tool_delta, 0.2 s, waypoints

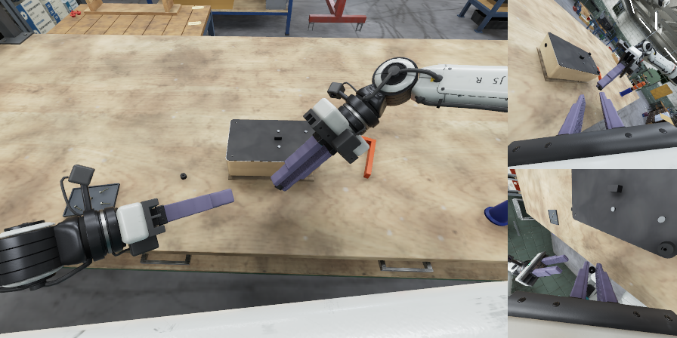R 57 396 251, -68 66 -32, 71 70 -6, 15. L -61 376 199, 80 36 47, 53 -80 -28, 34. Base. Head -5 55. Camera 1271, 0 82 58, 100 0 0

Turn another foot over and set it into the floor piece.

R507475509509487523496 L488505524487509511500 B500500500
